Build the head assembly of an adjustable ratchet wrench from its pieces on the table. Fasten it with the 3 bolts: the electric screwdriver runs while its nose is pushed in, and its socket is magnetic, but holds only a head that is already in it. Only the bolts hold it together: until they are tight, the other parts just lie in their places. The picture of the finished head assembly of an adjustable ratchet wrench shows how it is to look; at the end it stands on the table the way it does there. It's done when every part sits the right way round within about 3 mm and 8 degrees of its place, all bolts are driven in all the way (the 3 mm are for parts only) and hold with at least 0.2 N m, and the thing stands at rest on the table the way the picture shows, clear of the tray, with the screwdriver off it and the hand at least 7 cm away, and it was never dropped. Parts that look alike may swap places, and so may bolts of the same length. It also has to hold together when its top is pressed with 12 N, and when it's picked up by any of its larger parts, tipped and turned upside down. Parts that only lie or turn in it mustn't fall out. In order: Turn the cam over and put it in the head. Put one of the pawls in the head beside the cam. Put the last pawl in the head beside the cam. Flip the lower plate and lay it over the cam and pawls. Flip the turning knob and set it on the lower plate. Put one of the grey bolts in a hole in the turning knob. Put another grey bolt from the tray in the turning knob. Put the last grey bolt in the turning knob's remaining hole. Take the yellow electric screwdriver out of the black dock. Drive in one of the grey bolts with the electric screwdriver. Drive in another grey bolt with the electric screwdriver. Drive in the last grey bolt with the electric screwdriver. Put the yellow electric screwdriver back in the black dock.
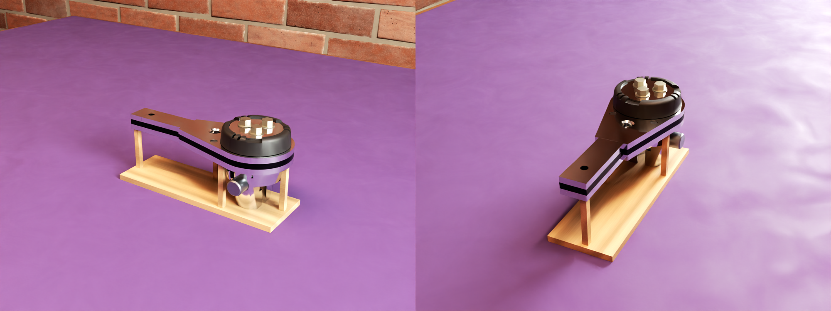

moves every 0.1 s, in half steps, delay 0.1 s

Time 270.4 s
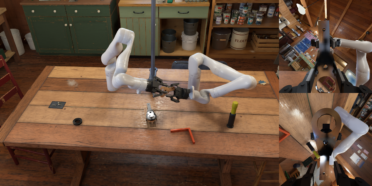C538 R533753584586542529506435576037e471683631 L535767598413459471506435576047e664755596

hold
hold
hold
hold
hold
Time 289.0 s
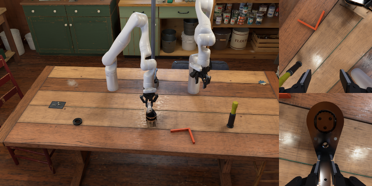C538 R506808611499600491401498490023e492673673 L590758600500600500444500583062e599652673

R500500503
hold
R501498501500500500500
R500498500501500501500
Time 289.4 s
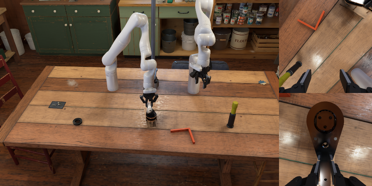C538 R506808611499600492401498489023e493674672 L590758600500600500444500583062e599652673

R500498500503500500500
hold
hold
hold
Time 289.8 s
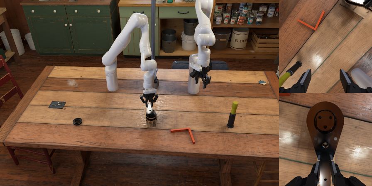C538 R506808611499600493401498489023e493674671 L590758600500600500444500583062e599652673

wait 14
R500498500501500501500
R501496499504500501500
R501496499506500500500
R501496499
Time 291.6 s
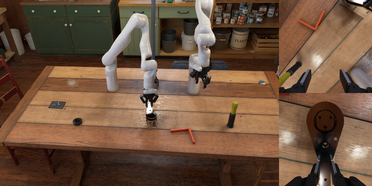C538 R506808611498600496401498489023e493675670 L590758600500600500444500583062e599652673

R501496499503500500500
R500496497503500500500
R499496499503500500500
R501498499
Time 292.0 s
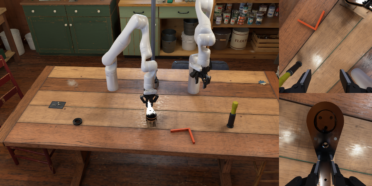C538 R507807610498600499401498489023e493675668 L590758600500600500444500583062e599652673

R503498500
R503498500
R501498499
hold
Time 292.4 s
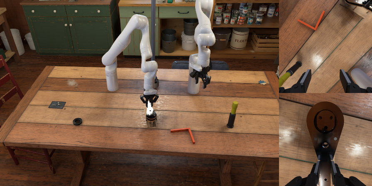C538 R507807610498600499401498489023e493675668 L590758600500600500444500583062e599652673

R499498499
hold
R496498499
R494498500
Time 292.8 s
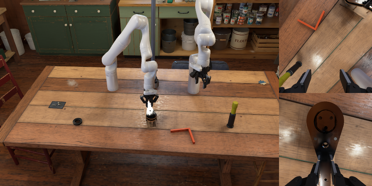C538 R507807610498600499401498489023e493675668 L590758600500600500444500583062e599652673

hold
hold
R499498499501500501500
R500496497
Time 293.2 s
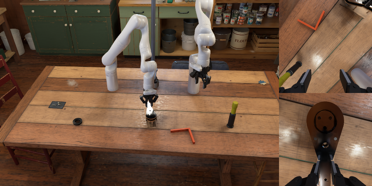C538 R506807610498600499401498489023e493675668 L590758600500600500444500583062e599652673

R500496497504502501500
R501496499504502501500
R501496499506500500500
R501498499504500501500
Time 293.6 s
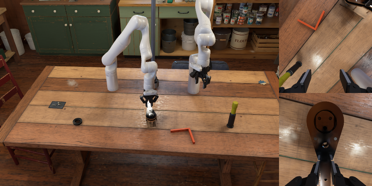C538 R506807610498600503401498489023e493676665 L590758600500600500444500583062e599652673

R503498500503500500500
R501500501
R501502501500500500500
hold
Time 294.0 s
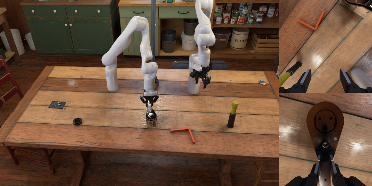C538 R507807610498600505401498489023e493676665 L590758600500600500444500583062e599652673

R500502500
hold
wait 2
R501502499500500500500
hold
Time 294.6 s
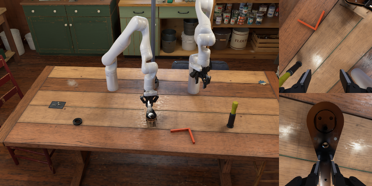C538 R507807610497600505401498489023e493676665 L590758600500600500444500583062e599652673

hold
hold
R500502500500500500500
hold
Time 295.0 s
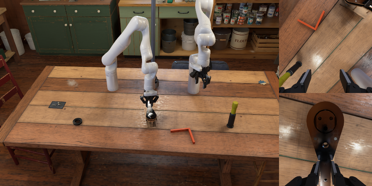C538 R507807610497600504401498489023e494676665 L590758600500600500444500583062e599652673

hold
R499502499
R497502500500500500500
R499504501
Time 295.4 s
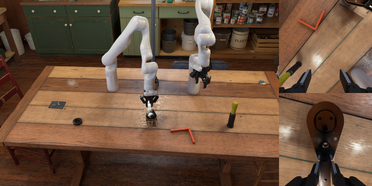C538 R507807610497600504401498489023e493676665 L590758600500600500444500583062e599652673

R500504500500500500500e507504507
R500504500497500500500
R499504501
hold
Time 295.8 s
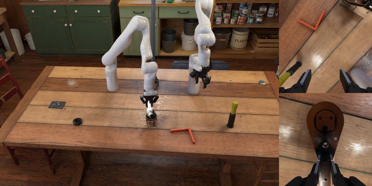C538 R506808610498600502401498489023e494677667 L590758600500600500444500583062e599652673

hold
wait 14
R500500500
R500500500497500500500
R499502501
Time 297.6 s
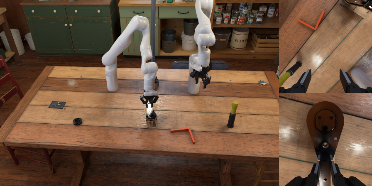C538 R506808610498600502401498489023e494676667 L590758600500600500444500583062e599652673

R500502500
R500502500
R500504500499500501500
hold
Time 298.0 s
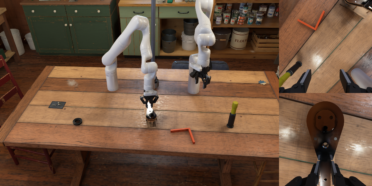C538 R506809610498600500401498489023e495676667 L590758600500600500444500583062e599652673

R500504500
R500504500500500500500
hold
hold
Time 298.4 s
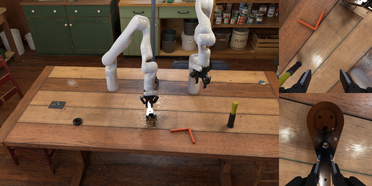C538 R507809610497600499401497489023e495676668 L590758600500600500444500583062e599652673

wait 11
R500502500500500500514
R500502500500500500510
hold
hold
